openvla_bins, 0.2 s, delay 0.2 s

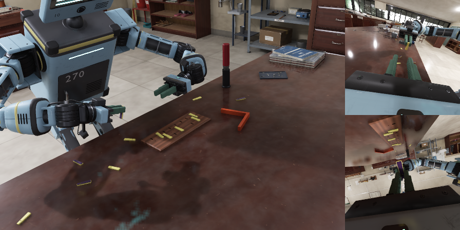R -188 -22 1162, 68 -11 73, -72 -29 63, 10. L -47 -82 1250, -69 44 -57, -71 -29 64, 26. Base. Camera 731, -8 -87 -48

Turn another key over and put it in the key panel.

145 116 135 141 136 118 0 120 133 122 128 129 129 61 128 128 128
